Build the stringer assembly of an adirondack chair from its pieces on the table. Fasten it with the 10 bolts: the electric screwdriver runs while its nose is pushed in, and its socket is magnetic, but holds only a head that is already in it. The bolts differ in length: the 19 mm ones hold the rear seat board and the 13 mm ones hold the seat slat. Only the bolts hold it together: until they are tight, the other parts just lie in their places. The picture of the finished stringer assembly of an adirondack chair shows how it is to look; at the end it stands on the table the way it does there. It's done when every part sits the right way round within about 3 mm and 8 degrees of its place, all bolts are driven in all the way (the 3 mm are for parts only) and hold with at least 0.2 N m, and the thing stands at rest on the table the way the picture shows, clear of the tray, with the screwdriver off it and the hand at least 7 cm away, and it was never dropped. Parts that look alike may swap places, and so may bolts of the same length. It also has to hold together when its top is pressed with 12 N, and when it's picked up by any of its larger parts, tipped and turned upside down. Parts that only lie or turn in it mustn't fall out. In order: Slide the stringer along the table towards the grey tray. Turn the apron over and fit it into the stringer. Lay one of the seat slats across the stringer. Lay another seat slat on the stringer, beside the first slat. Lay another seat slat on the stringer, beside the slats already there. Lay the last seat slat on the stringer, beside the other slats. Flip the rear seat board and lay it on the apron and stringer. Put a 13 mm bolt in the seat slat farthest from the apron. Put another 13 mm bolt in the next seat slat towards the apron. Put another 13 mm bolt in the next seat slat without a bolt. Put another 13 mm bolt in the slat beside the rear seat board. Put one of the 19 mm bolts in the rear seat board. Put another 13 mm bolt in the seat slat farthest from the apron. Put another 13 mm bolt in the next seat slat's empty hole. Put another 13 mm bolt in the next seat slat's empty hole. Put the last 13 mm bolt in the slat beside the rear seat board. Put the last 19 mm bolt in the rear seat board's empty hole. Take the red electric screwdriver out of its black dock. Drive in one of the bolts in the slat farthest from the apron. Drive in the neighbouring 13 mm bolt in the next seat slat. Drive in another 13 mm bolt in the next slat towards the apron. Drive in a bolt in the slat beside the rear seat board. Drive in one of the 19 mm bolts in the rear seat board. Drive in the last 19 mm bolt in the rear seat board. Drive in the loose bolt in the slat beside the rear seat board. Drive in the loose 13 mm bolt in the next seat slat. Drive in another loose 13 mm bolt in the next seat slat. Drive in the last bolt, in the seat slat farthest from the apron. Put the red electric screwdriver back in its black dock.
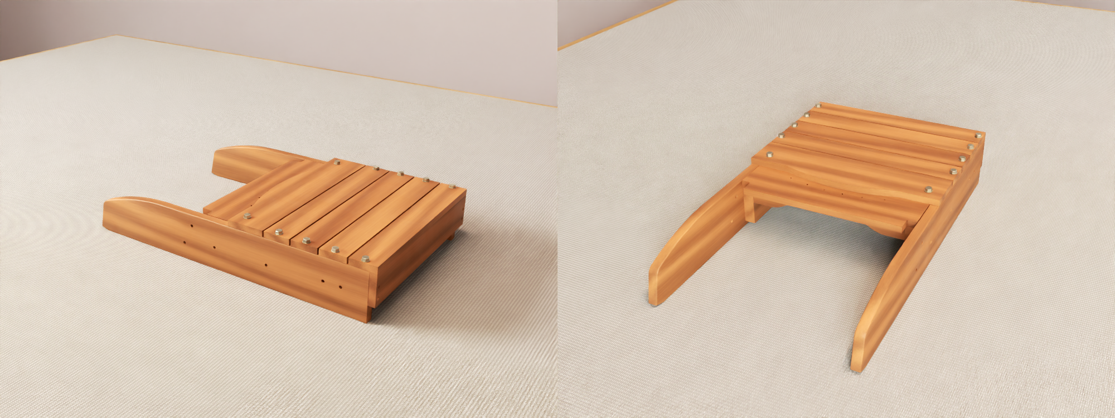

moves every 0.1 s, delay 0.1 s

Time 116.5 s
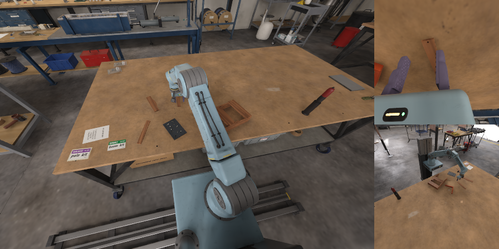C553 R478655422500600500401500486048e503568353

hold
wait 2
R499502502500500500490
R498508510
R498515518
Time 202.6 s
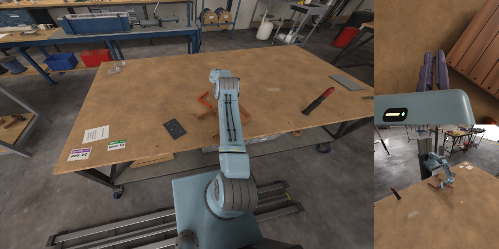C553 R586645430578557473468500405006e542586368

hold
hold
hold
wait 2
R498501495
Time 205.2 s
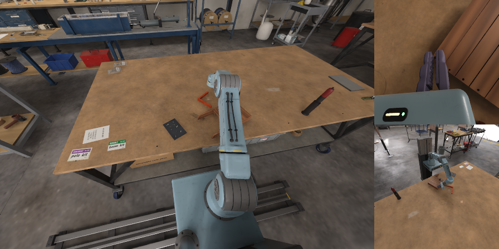C553 R584650424579556474469500405006e542581366

hold
R500501500
R501501500
R502501500
R502501500499500497500
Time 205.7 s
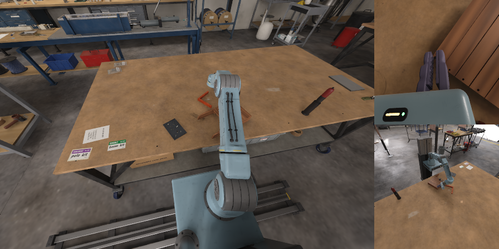C553 R584650424578556474469500405006e542581366

R500501501497500492500
R498500501496500489500
R498500501496500488500
R498500501497500488500
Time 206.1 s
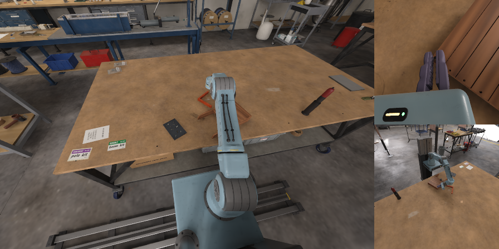C553 R584650424584546472468500405006e538585368

R498500501496500488500
R498500501496499489500
R498500501497499491500
R499500501498500494500
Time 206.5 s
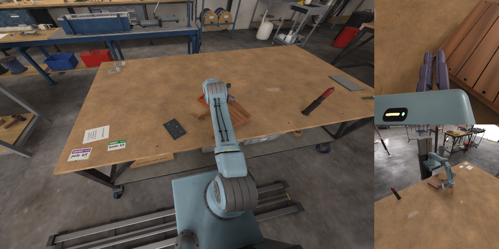C553 R583650425591529470469500405006e532593369

hold
hold
hold
hold
R500500500500500500514
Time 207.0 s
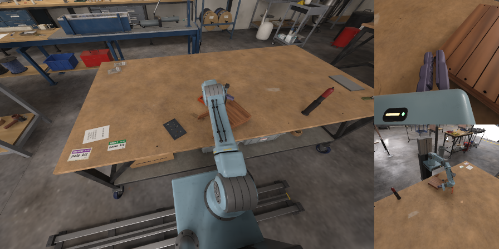C553 R583650425592525470469500405006e530596370

R500500500500500500505
hold
hold
R499498500
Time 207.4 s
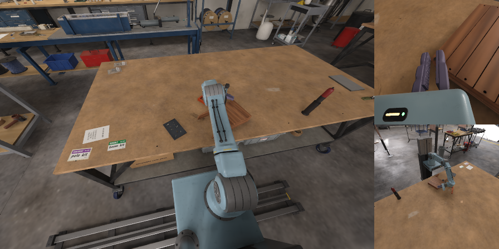C553 R583650425592525470469500405011e530596370

R498495499
R499491502
R500488509
R502489514
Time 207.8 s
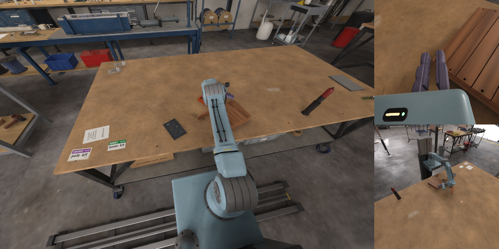C553 R582647426592525470469500405011e530595370

R503492516
R503496512
R502499506
hold
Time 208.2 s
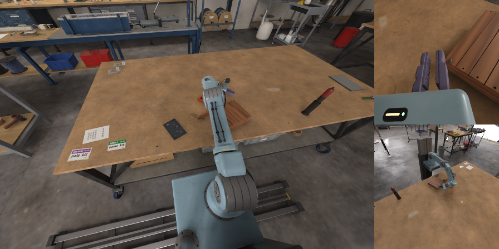C553 R583644431592526470469500405011e531601371

R500500500
hold
hold
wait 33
R497501498501498501500
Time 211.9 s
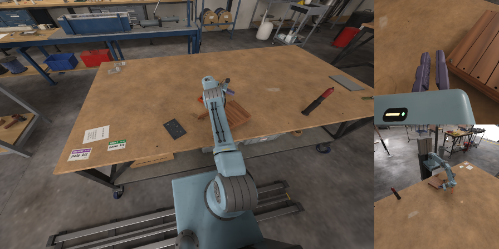C553 R583644431592525470469500405011e531602371

R489501493501494504500
R482501489502490507500
R478502486502488509500e497449486
R476504483502486510500
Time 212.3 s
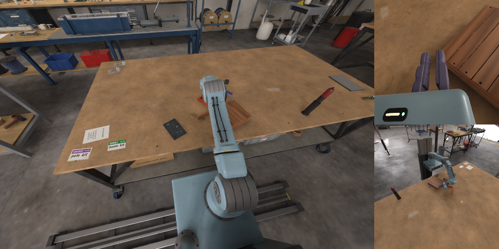C553 R578645428592532480479500402011e529590368

R473503480502485512500
R467503477501483514500
R461504474500481515500
R458504472498479516500e509456473
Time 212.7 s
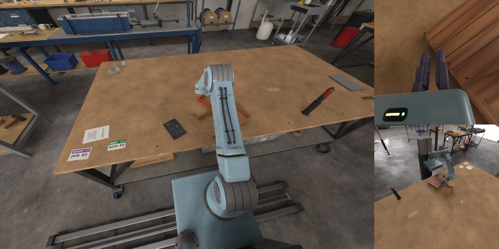C553 R565646419587549503504500400011e529567360

R458504471497479517500
R459504471496479516500
R458505471495479515500
R459505471493480515500
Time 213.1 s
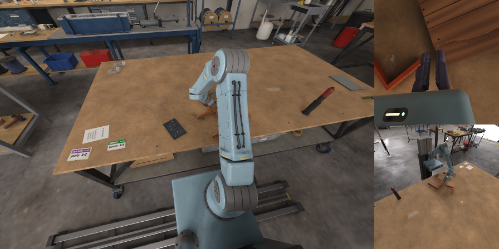C553 R546647406568568526536500407011e532550348

R461505471492480515500
R460505472491479514500e513484485
R459504471490479513500
R459504471489480512500
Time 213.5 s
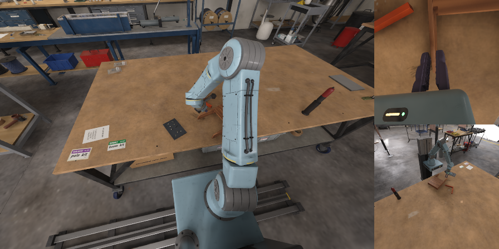C553 R530649395545582534560500420011e536541340

R459505469487479511500
R461505469487479510500
R462505469486479510500
R461505468485479509500e511505505
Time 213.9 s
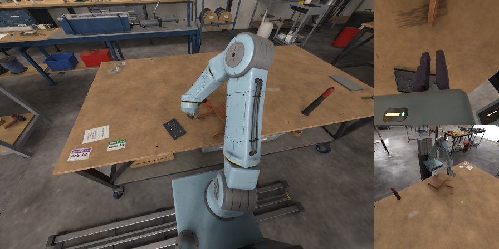C553 R512651381521593529582500442011e538537336

R461505468485479507500
R460505467484479506500
R460506467484480505500
R464508471485481503500
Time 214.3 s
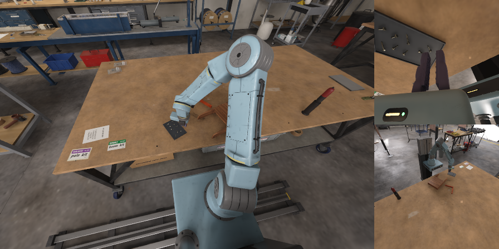C553 R493653364502600509597500475011e541539339

R469510474486483502500e496525524
R481514484491490501500
R494515495
R499510499
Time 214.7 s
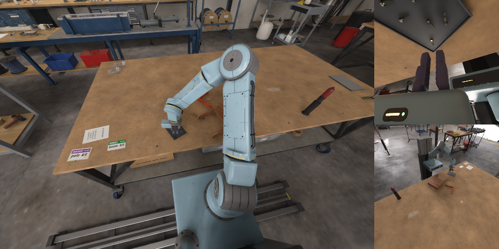C553 R482658355500600493600500495011e539548347

R500504500
hold
hold
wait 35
R500506505500502500500
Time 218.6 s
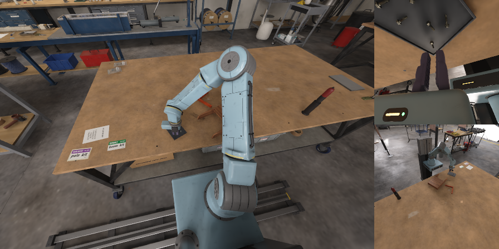C553 R482659355500600493600500494011e538550348

R501513510500505500500
R501515509500506500500
R500511504
R499506502
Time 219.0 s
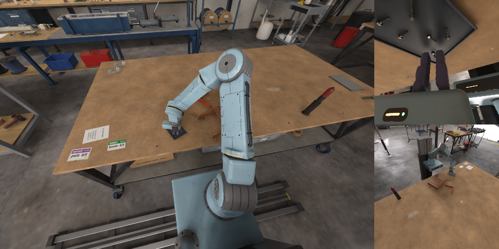C553 R483664358499600493599500488011e537553351

R499503500
R500502500
R500502500
R500502500
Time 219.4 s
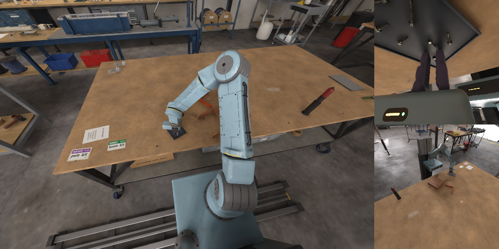C553 R482666358499600493599500488011e536554352

hold
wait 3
R499501500
R498501500500500500494
R498501500500500500495
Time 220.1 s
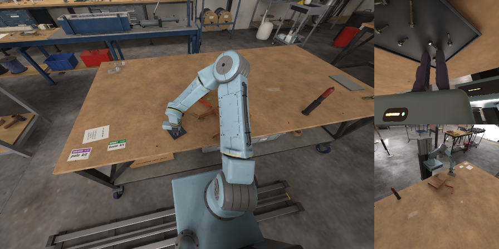C553 R482666358499600493599500488011e536554352

R499501500500500500490
hold
hold
hold
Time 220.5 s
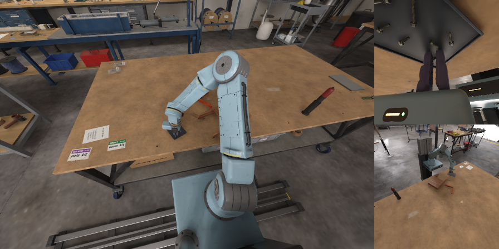C553 R482666358499600494599500488006e536554352

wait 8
R501496501500501500500
R502485502
R509476507502505500500
R523477518507512499500
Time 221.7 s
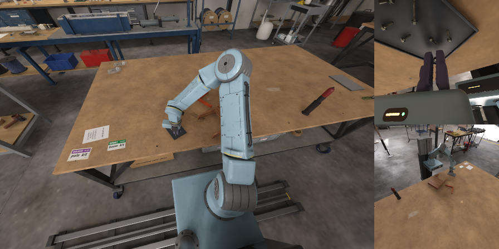C553 R482662359499600494599500486006e537552351

R535482527510518497500e515478480
R539486531512521496500
R541488532512521495500
R541489531512521494500
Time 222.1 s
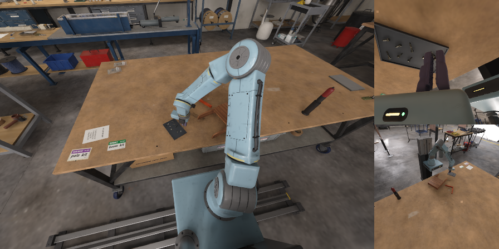C553 R497654371504600509591500459006e543543342

R541490531511521493500
R542490532510522492500
R542491532510522491500
R542492531509521490500e497502502
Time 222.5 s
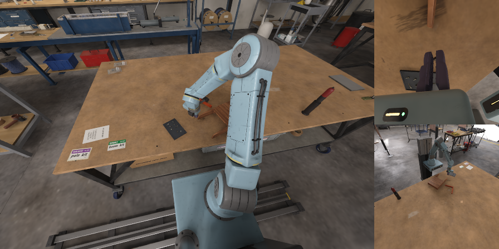C553 R513650383516597520576500436006e543538337

R542492530508521489500
R543492530508522489500
R542493528507521488500
R543493527506521488500
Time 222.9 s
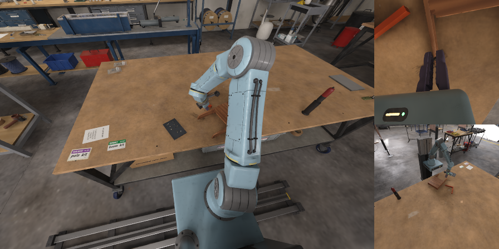C553 R534646398540589522548500412006e542540339

R543493528505522487500
R543492528503522487500e497521520
R543492528502521487500
R543492527501521486500
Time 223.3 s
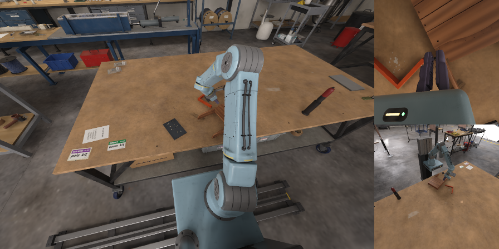C553 R553643410561578510517500401006e540547346

R542494527501521486500
R541495526500521487500
R539498525498520487500
R533504522497518489500
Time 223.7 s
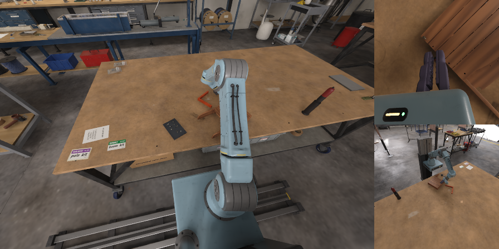C553 R571640421575565489485500401006e538561356

R525511517498514491500
R513515509
R503515504
R500509501500500500500
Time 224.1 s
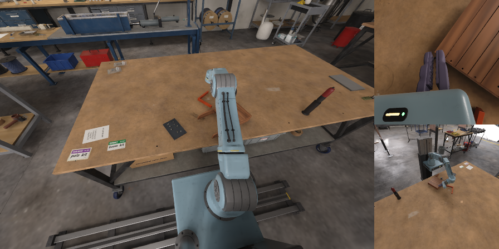C553 R580645427578557474469500405006e537580366

hold
hold
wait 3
R500501498
R499502493e503493498
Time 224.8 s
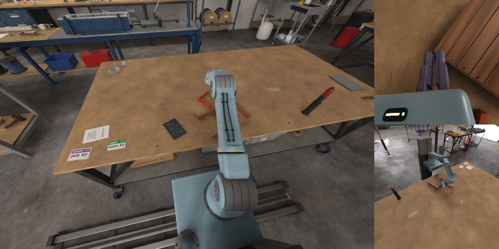C553 R580646427578557474469500405006e537582367

R497503488
R497503486
R497504487
R498504492
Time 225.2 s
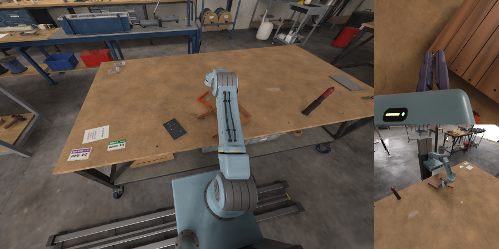C553 R579647423578557474469500405006e538578365

R499504497
R500504499
hold
R500502500
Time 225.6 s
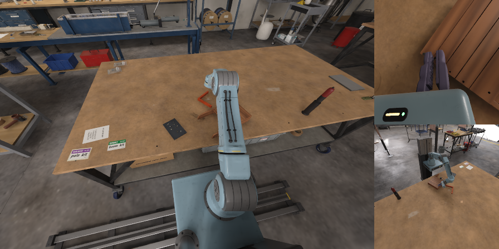C553 R579649421578557475469500405006e538577365

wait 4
R499501500
R499501501
R498501501
R497501501
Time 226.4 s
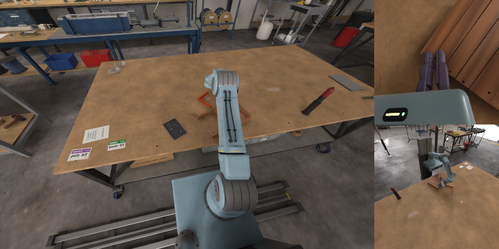C553 R578649421578557474469500405006e538577365

R496501502
hold
R498501500
R498501500
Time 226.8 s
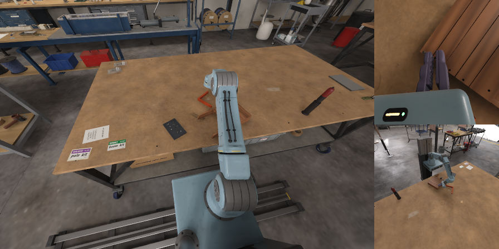C553 R578649421578556474469500405006e537577365

R499501500
R500501499
R501501499
R502501498499500499500
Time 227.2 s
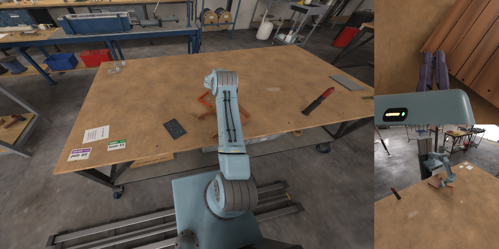C553 R578649421578557475469500405006e537577365

R501501499498500494500
R499500500497500490500
R499500501496500488500
R499500501495500488500
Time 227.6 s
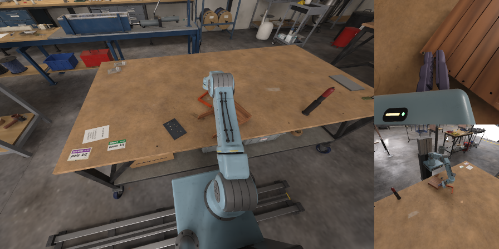C553 R578649421584548473469500405006e535580366

R498500501496500488500
R498499500496500489500
R498500500496500490500
R499500501497500492500
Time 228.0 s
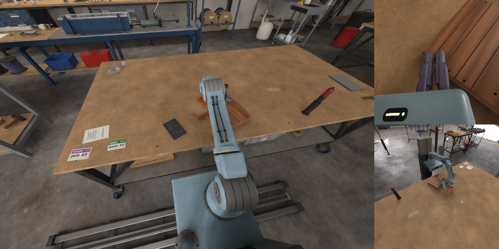C553 R577649421590531470469500405006e528588368

R499500501499500495500
R500500500
hold
hold
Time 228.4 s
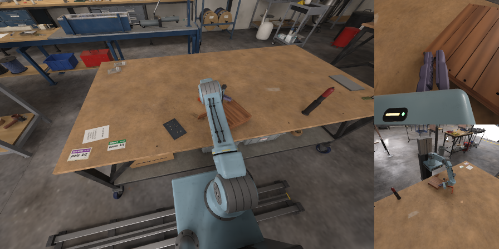C553 R577649421592525470469500405006e525592368

R500500500500500500515
R500500500500500500505
hold
hold
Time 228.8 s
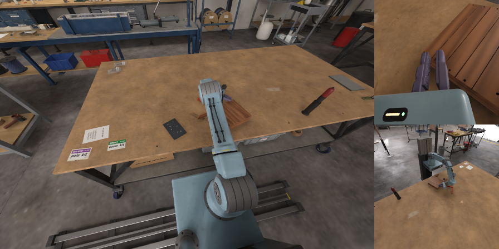C553 R577649421592525470469500405011e525591368

R500499500
R499496500
R498493501
R499490506
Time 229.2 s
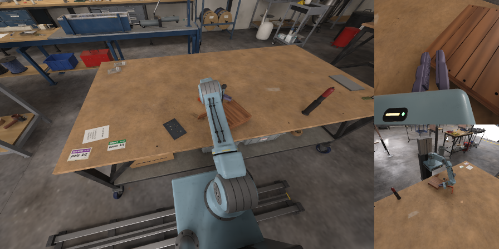C553 R577648421592525470469500405011e525591368

R501488512
R502490515
R503494514
R502497509
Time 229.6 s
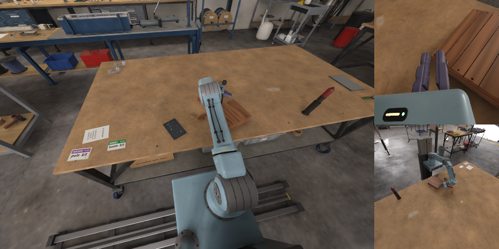C553 R577644425592525470469500405011e525593369

hold
hold
hold
hold
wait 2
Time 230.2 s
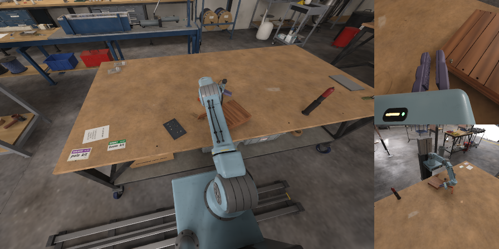C553 R577643428592525470469500405011e526595369

hold
hold
hold
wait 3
R495500497500496502500
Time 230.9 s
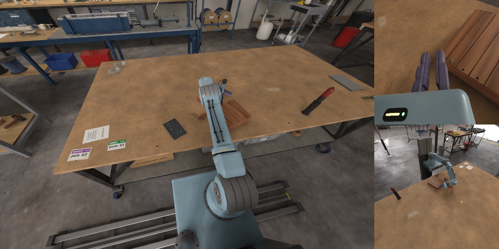C553 R577643428592525470469500405011e526595369

R486501492501490506500e498461490
R478501488502485510500
R474502485502482512500
R471503483502481513500
